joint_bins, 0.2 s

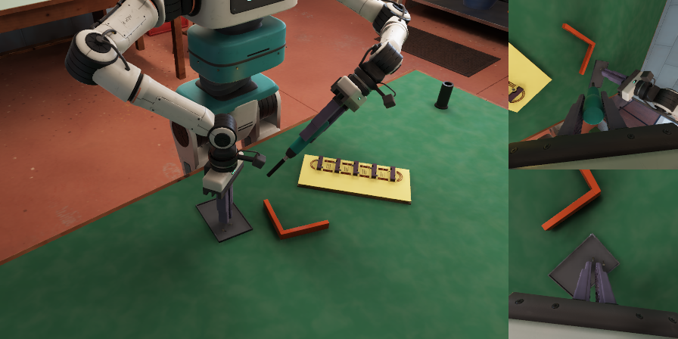R joints 88 59 -123 108 -103 58 24, 390 -312 35, 0 0 -100, 48 -88 0, 9. L joints 67 23 -73 86 -75 68 -117, 428 -77 200, -24 -67 -70, 26 -74 62, 35. Torso joints 409. Base. Camera 1063 -785 854, -59 50 -63, 63 77 1

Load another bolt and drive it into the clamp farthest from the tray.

129 129 128 128 128 128 107 19 128 128 128 128 128 128 128 48 128 128 128 128
